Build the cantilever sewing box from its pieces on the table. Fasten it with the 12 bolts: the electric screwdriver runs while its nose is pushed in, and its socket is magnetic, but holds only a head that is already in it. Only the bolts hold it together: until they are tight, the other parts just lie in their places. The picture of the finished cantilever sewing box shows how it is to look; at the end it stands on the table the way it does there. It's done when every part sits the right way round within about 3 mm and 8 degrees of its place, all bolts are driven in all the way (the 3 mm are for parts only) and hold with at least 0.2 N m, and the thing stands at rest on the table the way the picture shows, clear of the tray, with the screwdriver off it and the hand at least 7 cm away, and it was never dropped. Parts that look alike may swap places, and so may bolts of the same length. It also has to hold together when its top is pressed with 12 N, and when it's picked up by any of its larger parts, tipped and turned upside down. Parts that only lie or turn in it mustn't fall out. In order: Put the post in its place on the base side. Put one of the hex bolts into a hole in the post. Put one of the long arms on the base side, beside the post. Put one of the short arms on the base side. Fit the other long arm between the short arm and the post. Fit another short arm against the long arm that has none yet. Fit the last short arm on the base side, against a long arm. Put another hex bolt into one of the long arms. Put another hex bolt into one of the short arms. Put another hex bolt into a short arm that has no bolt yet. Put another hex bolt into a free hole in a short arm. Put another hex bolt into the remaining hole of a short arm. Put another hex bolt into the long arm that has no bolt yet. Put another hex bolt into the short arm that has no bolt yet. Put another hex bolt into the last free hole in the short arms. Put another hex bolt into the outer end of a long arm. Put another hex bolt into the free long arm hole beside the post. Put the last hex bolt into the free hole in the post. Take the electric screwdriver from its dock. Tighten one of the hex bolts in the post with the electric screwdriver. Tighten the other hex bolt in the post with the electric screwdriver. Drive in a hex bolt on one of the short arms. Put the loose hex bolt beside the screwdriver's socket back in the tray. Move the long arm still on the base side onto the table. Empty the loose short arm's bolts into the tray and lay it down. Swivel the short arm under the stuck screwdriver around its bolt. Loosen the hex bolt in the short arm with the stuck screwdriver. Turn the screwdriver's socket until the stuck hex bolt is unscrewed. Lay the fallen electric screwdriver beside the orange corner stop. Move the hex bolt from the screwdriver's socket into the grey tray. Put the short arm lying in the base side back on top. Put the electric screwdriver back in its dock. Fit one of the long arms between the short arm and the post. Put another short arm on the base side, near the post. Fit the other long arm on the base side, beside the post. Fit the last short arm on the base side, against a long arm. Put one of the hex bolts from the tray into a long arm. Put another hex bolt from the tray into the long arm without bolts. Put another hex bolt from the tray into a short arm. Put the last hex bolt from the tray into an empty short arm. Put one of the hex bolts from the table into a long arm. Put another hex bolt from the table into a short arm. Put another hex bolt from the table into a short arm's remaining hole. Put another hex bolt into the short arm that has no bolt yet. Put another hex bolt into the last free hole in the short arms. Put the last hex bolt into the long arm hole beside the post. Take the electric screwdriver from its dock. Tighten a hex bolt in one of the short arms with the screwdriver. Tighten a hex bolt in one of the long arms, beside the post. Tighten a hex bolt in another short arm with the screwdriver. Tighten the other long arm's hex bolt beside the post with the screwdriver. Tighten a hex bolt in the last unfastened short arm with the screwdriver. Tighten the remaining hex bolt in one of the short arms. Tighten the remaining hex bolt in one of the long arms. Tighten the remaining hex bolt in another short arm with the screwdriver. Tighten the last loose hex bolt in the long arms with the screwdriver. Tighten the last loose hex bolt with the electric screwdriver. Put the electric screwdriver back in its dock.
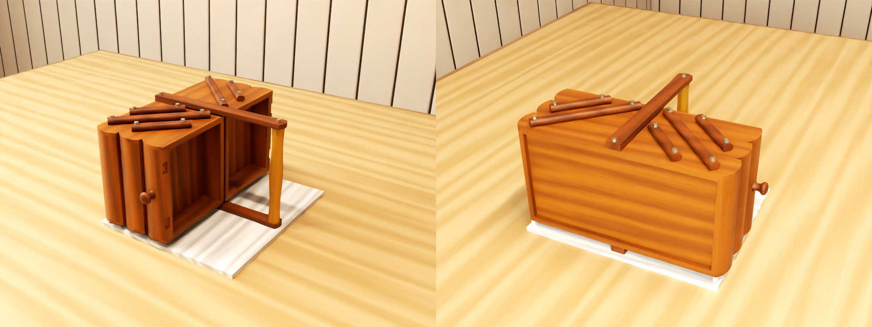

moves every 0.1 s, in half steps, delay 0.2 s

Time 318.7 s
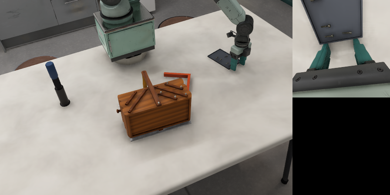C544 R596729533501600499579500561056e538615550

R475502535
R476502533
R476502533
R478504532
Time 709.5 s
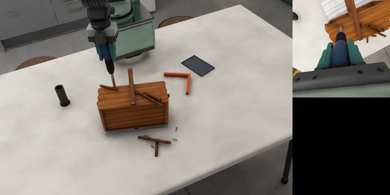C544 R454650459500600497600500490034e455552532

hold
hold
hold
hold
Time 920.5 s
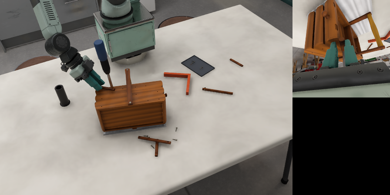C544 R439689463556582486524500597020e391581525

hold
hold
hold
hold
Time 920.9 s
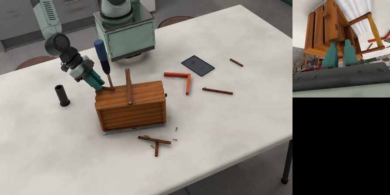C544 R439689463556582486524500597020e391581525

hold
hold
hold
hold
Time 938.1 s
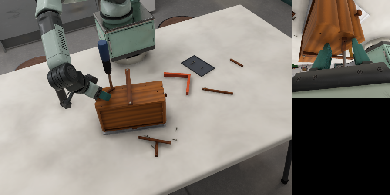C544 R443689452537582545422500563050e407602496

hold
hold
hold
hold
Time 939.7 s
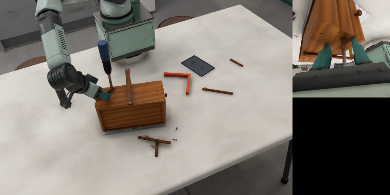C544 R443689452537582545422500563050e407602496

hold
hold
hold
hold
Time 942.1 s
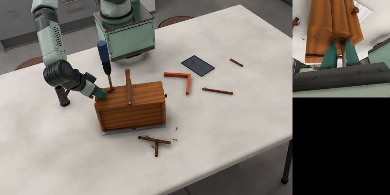C544 R442689453543582539433500574024e404600499

hold
hold
R500500500500500500497
hold
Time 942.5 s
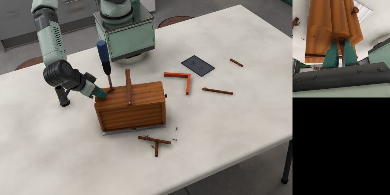C544 R442689453543582539433500574019e404600499

R500500500500500500497
hold
R500500500500500500487
hold
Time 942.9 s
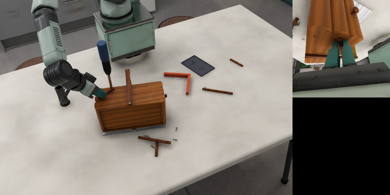C544 R442689453543582539433500574013e404600499

hold
hold
hold
hold
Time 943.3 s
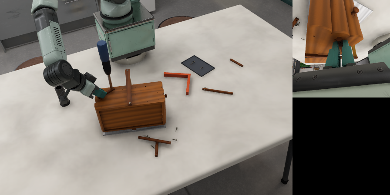C544 R442689453543582539433500574011e404600499

hold
hold
hold
hold
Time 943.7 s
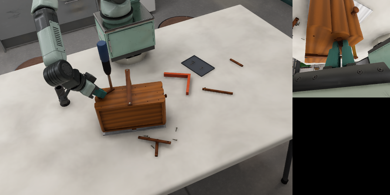C544 R442689453543582539433500574011e404600499

hold
R500498500
hold
hold
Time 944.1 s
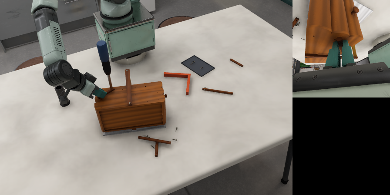C544 R442689453543582539433500574011e404600499

hold
hold
hold
hold
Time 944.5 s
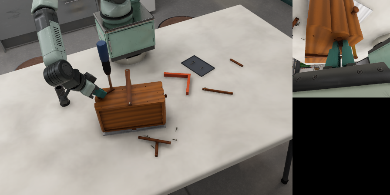C544 R442689453543582539433500574011e404600499

hold
R499498499
hold
hold
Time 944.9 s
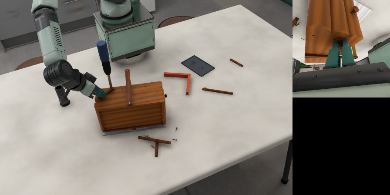C544 R442689453543582539433500574011e404599499

hold
Re506492500
hold
hold
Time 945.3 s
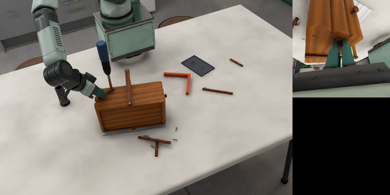C544 R442689453543581539433500574011e404599499

hold
hold
hold
hold
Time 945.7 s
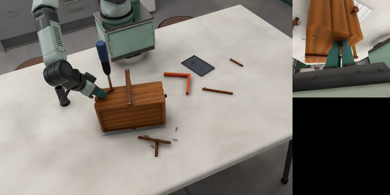C544 R442689453543582539433500574011e404599499

R500496500
hold
hold
R500496500500500500500
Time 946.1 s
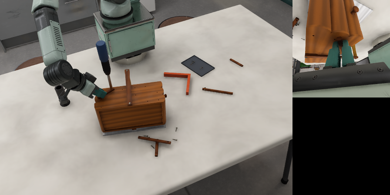C544 R442689453543582539433500574011e405599499

hold
hold
hold
hold
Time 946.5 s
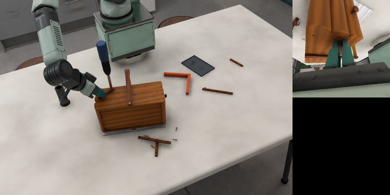C544 R442689453543582539433500574011e405599499

hold
hold
hold
hold
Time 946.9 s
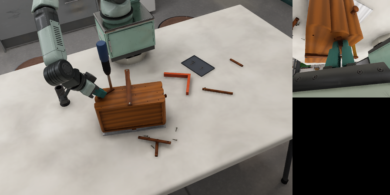C544 R442689453543582539433500574011e405599499

hold
hold
R499498499
hold
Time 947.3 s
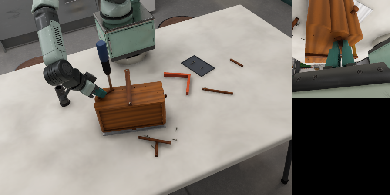C544 R442689453543582539433500574011e405599499

hold
hold
hold
hold
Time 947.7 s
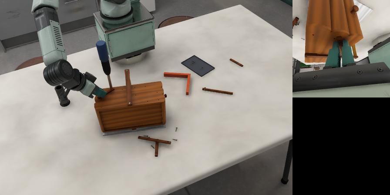C544 R442689453543581539433500574011e405599499

hold
hold
hold
hold
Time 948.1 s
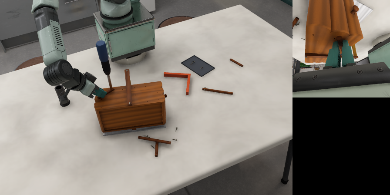C544 R442689453543582539433500574011e405599499

hold
hold
hold
hold
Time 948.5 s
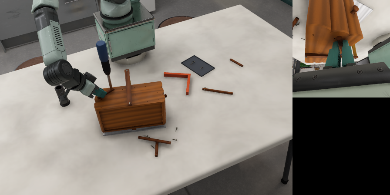C544 R442689453543582539433500574011e405599499

hold
hold
hold
hold
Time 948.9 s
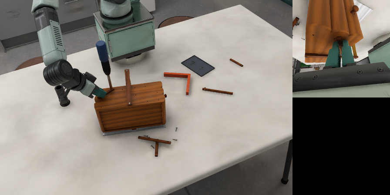C544 R442689453543582539433500574011e405599499

hold
hold
hold
hold
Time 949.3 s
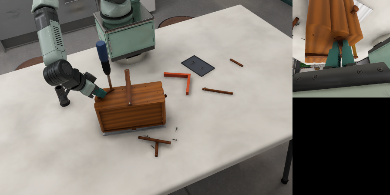C544 R442689453543582539433500574011e405599499

hold
hold
hold
hold
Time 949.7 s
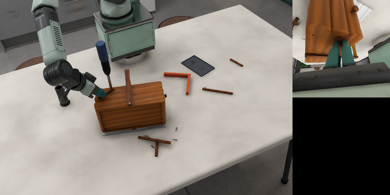C544 R442689453543582539433500574011e405599499

hold
hold
hold
hold
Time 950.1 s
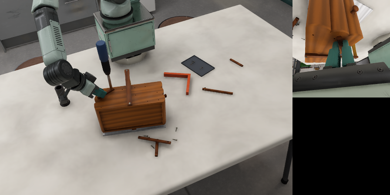C544 R442689453543582539433500574011e405599499

hold
hold
hold
R500500500
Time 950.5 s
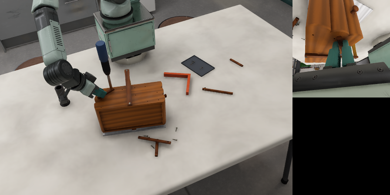C544 R442689453543582539433500574011e405599499

R500502500
hold
hold
hold
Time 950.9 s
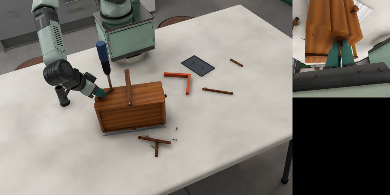C544 R442689453543582539433500574011e405599499

hold
hold
hold
hold
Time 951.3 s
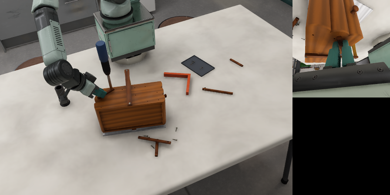C544 R442689453543582539433500574011e405599499

hold
hold
hold
R500502500500500500514
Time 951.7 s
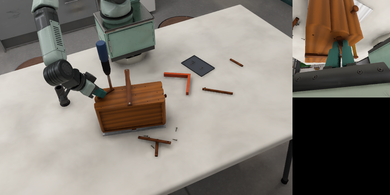C544 R442689453543582539433500574011e405599499

R500502500500500500509
hold
R500500500
hold
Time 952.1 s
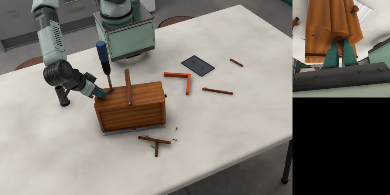C544 R442689453543582539433500574024e404599499

hold
hold
hold
hold
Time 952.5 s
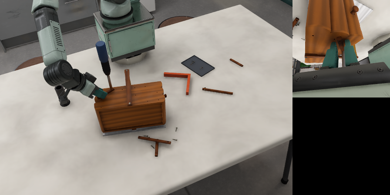C544 R442689453543582539433500574020e404599499

hold
hold
hold
hold
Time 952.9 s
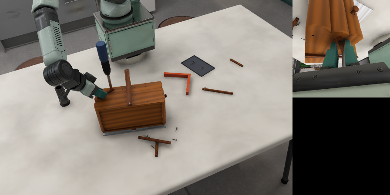C544 R442689453543582539433500574020e405599499

hold
hold
hold
hold
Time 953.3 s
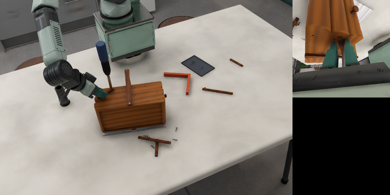C544 R442689453543582539433500574020e405599499

hold
hold
hold
hold
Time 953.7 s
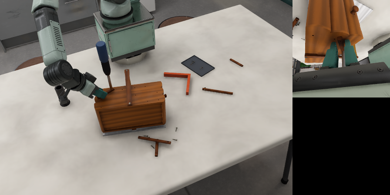C544 R442689453543582539433500574020e405599499

hold
hold
hold
R497500500500504500500
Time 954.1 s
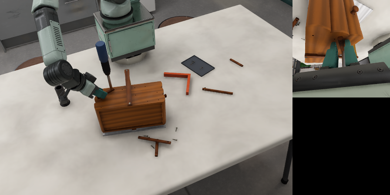C544 R442689453543582539433500574020e404599499

R493500498500508500500
R492498497500512500500
R492498497500516500500
R493500501500516500500
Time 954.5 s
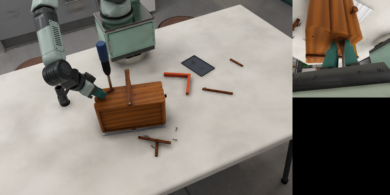C544 R441689453544582537436500577020e403598500

R496500504500516500500
R497500506500516500500
R496500507500516500500
R497500506500516500500
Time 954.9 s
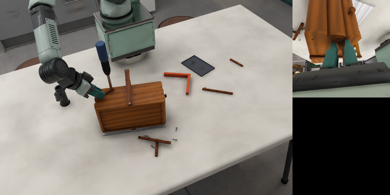C544 R440689453549582531446500584020e401596503

R497500506500516500500
R496500507500516500500
R500500500500498500500
hold
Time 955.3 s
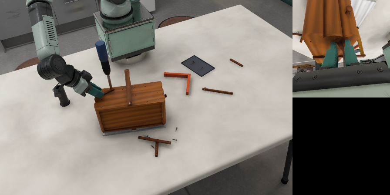C544 R439689454552582525457500590020e399594506

hold
hold
hold
hold
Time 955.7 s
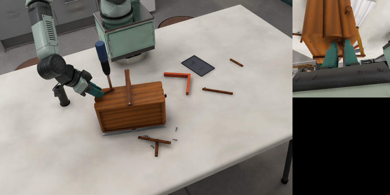C544 R439689454552582526454500589020e399595505

hold
hold
hold
hold
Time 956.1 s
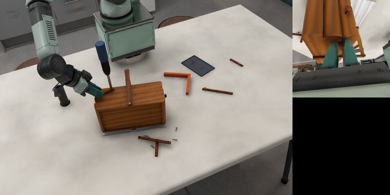C544 R439689454552582526454500589020e399595505

hold
hold
hold
hold
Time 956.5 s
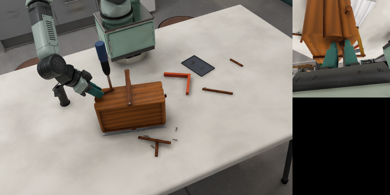C544 R439689454552582526454500589020e399595505

hold
hold
hold
hold
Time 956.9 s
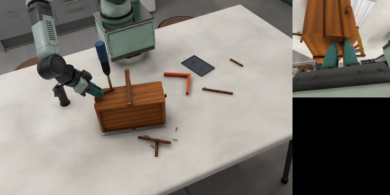C544 R439689454552582526454500589020e399595505

hold
hold
hold
hold
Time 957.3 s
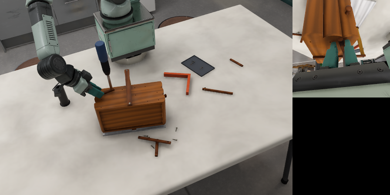C544 R439689454552582526454500589020e399595505

hold
hold
hold
hold
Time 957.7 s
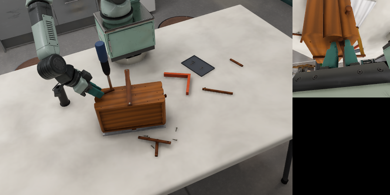C544 R439689454552582526454500589020e399595505

hold
hold
hold
hold
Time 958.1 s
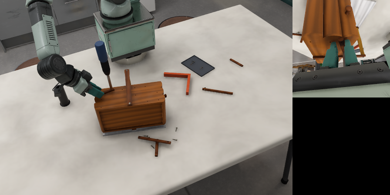C544 R439689454552582526454500589020e399595505

hold
hold
hold
hold
